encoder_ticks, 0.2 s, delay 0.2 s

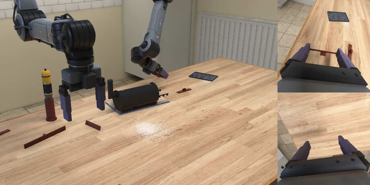R joints 22 2 4 77 1 -100 -5, 556 -283 266, 0 0 -100, 0 100 0, 94. L joints 6 46 -83 82 -64 -82 54, 58 466 76, -6 76 -64, 100 7 -1, 88. Torso joints 664. Base. Camera 1274 -682 647, -71 59 -38, 64 77 -1
2301,2067,2089,2930,2061,913,1991,94,2121,2577,1102,2980,1315,1113,2664,88,664,0,0,2048

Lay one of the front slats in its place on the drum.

2301,2067,2088,2930,2061,913,1991,94,2382,2767,759,3202,1736,1422,2388,78,664,0,0,2048
